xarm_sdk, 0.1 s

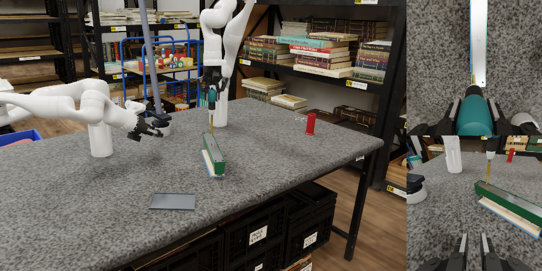R 345 -209 158, -22 82 -54, 97 26 0, 17. L 324 75 258, 0 0 -100, -47 -88 0, 36. Camera 1412 -773 628, -75 55 -37, 59 81 1
right.set_servo_cartesian([345.0, -208.6, 158.3, 179.6, -57.5, 105.5])
right.set_gripper_position(168)
left.set_servo_cartesian([323.8, 74.7, 258.1, -179.9, 0.2, -28.1])
left.set_gripper_position(363)

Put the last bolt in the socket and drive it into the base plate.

right.set_servo_cartesian([345.0, -208.7, 158.3, 179.5, -57.6, 105.5])
left.set_servo_cartesian([323.8, 74.6, 257.9, -179.9, 0.1, -28.1])
left.set_gripper_position(269)
